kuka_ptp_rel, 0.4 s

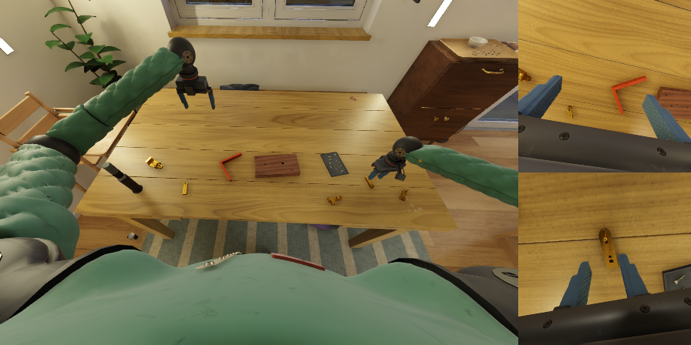R joints 30 76 -56 109 -111 70 -157, 588 -540 50, 0 0 -100, -16 99 0, 38. L joints 57 47 -52 103 70 -105 46, 780 294 279, 0 0 -100, 0 -100 0, 110. Torso joints 777. Camera 132 1 763, 54 3 -84, 4 -100 0

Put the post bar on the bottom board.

R: PTP_REL {A1 -0.91, A2 -0.40, A3 -0.61, A4 0.03, A5 -1.01, A6 -1.07, A7 0.19}
R: GRIP(29.1)
